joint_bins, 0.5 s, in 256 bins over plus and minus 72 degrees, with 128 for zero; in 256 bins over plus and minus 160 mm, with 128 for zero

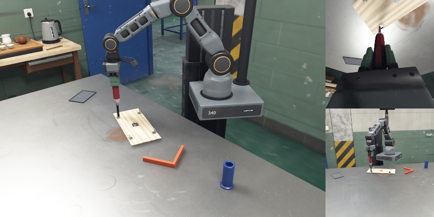R joints 91 29 93 -1 57 3, 50 -487 963, -1 0 -100, 100 -6 -1, 28. Torso joints 480. Base. Camera 1313 -374 1477, -88 8 -47, 9 100 -2

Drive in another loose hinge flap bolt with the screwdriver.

128 128 128 128 128 128 0 128 128 128 128
